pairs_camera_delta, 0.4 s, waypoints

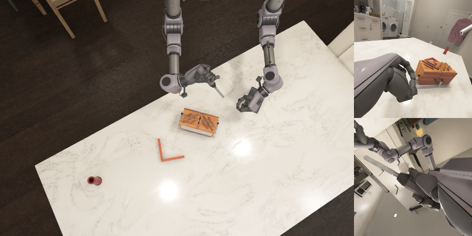R 169 -159 1028, 70 38 -60, 59 -78 21, 0, tips 63 97 78, 20 33 77, 5 29 63, -10 28 60, -27 40 71. L 322 -68 1291, -75 11 65, 14 -94 32, 0, tips 16 -41 108, 21 -52 109, 5 -44 68, -12 -42 60, -27 -39 54. Base. Camera 1358, 0 -29 -96

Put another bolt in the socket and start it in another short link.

R: position x=+0 y=+0 z=-1 rotation rx=+0.1 ry=-0.2 rz=+0.0 thumb thumb_x=+1 thumb_y=-2 thumb_z=+2 index index_x=+0 index_y=+0 index_z=-5 middle middle_x=+0 middle_y=+2 middle_z=-4 ring ring_x=+0 ring_y=+2 ring_z=-3 little little_x=+0 little_y=+0 little_z=-1 | L: position x=-51 y=+32 z=-52 rotation rx=+3.8 ry=-16.9 rz=+0.8 thumb thumb_x=+1 thumb_y=-2 thumb_z=+0 index index_x=+0 index_y=+4 index_z=-3 middle middle_x=+0 middle_y=+0 middle_z=+0 ring ring_x=+0 ring_y=+0 ring_z=+0 little little_x=+0 little_y=+0 little_z=+0
